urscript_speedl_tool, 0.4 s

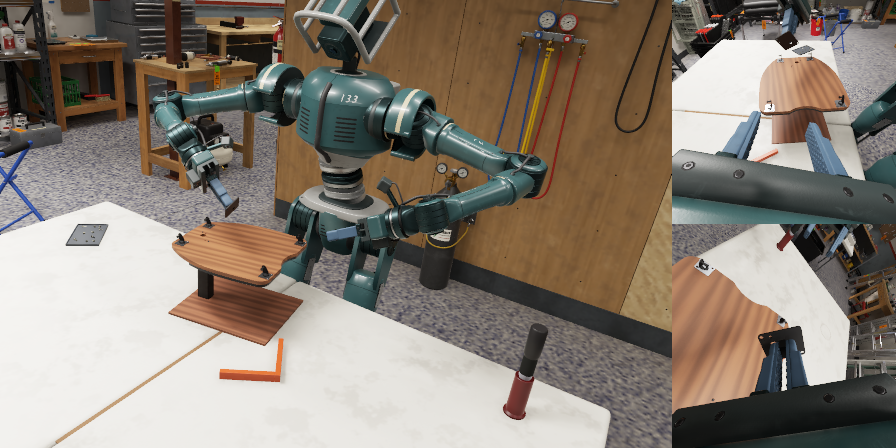R -209 498 1166, 64 56 -52, 11 -74 -66, 7. L 56 492 1038, -83 44 35, 48 24 84, 56. Base. Camera 808, 4 41 91, 100 -10 0

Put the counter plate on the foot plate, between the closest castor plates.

speedl(in_tool([-0.027, -0.074, -0.026, 0.46, -0.34, -0.56]), a=5) # right
rq_move(255) # right
speedl(in_tool([-0.123, 0.035, -0.207, -0.10, -0.61, -0.50]), a=5) # left
rq_move(124) # left
set_base([0.000, 0.000, 0.000])
